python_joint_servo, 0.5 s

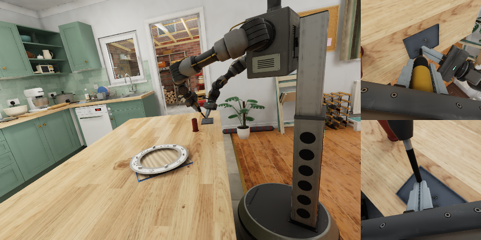R joints 69 26 -108 79 -27 6 -120, 561 -77 47, 11 60 -79, 99 -17 0, 1. L joints 74 14 -90 67 -57 14 -38, 575 5 143, -10 -57 -82, 3 -82 57, 30. Torso joints 804. Base. Camera -186 1061 440, 65 -71 -28, -76 -63 -15
right.servo_j([1.209, 0.455, -1.881, 1.373, -0.477, 0.102, -2.101])
right.gripper.move(0.001)
left.servo_j([1.299, 0.243, -1.577, 1.164, -0.995, 0.253, -0.661])
left.gripper.move(0.030)
torso.move(0.804)
base.move(0.000, 0.000, 0.000)

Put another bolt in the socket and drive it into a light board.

right.servo_j([1.206, 0.457, -1.878, 1.379, -0.468, 0.098, -2.105])
right.gripper.move(0.012)
left.servo_j([1.299, 0.250, -1.572, 1.177, -0.994, 0.249, -0.656])
left.gripper.move(0.001)
